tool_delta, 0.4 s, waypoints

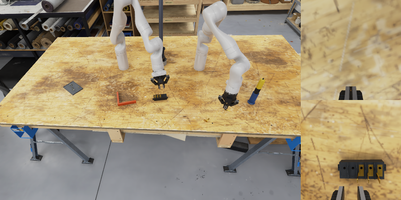R 30 850 937, 13 99 -5, -99 12 -7, 18. L 446 916 787, 0 100 0, 90 0 -44, 0. Camera 965, -4 73 69, 100 5 0

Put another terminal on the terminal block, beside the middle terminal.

R496485467534502509499 L499451463511493544499
